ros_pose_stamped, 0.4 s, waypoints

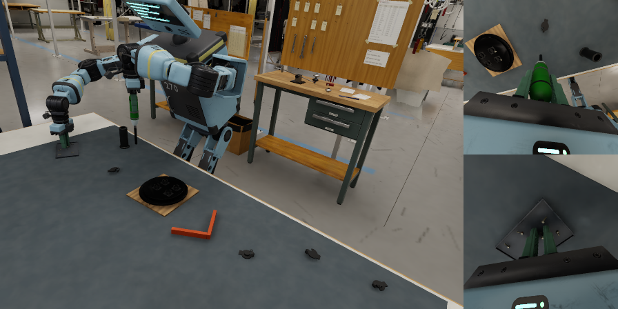R 564 -297 775, 0 0 -100, -84 -55 0, 12. L 436 89 1051, -1 -1 -100, -50 -86 1, 33. Base. Camera 1107 1060 1466, -73 -50 -47, -61 79 10
right_pose: {position: {x: 0.5641, y: -0.2971, z: 0.7750}, orientation: {x: 0.879, y: -0.477, z: 0.001, w: 0.000}}
right_gripper: {position: 0.0118}
left_pose: {position: {x: 0.4361, y: 0.0888, z: 1.0509}, orientation: {x: 0.966, y: -0.260, z: -0.003, w: 0.004}}
left_gripper: {position: 0.0330}
base: {forward: 0.0000, left: 0.0000, turn_left: 0.000}

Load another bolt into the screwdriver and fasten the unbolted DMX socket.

right_pose: {position: {x: 0.5640, y: -0.2973, z: 0.7738}, orientation: {x: 0.877, y: -0.481, z: 0.001, w: 0.000}}
right_gripper: {position: 0.0000}
left_pose: {position: {x: 0.4358, y: 0.0886, z: 1.0516}, orientation: {x: 0.965, y: -0.261, z: -0.003, w: 0.005}}
left_gripper: {position: 0.0001}
